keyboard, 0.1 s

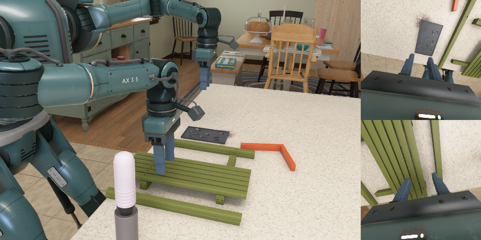R -26 369 673, 6 100 -1, -28 0 -96, 56. L 87 281 1044, 0 100 0, -29 0 -96, 34. Base. Camera 452, 1 36 93, 100 -2 0

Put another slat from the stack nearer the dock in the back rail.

R> d5 r9 s3 k1 l3 z11
